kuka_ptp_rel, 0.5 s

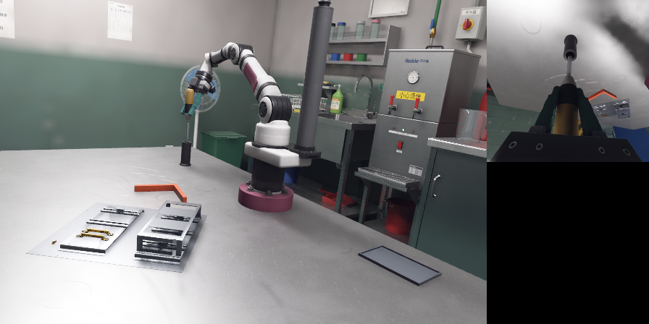R joints 98 52 48 -11 114 -155, 44 -495 219, 47 15 -87, -31 95 0, 33. Camera 711 862 376, -57 -79 -22, -82 56 10

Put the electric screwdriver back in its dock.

PTP_REL {A1 0.24, A2 1.07, A3 5.44, A4 4.52, A5 -8.21, A6 0.88}
GRIP(0.5)
